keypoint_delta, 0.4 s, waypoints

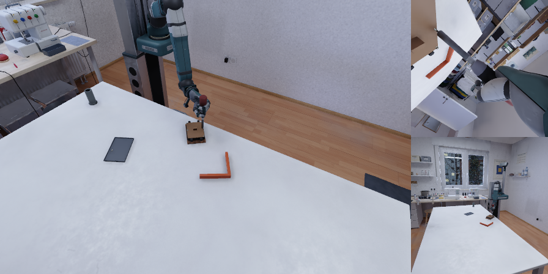R -22 614 745, -23 0 -97, 97 -6 -23, 0, tips 35 65 102, 20 40 65, 6 40 63. Base. Camera 780, 1 71 70, 100 -2 0

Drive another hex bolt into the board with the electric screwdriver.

R499499499500500499500500499t500501500i501509494m500506495 B500500500
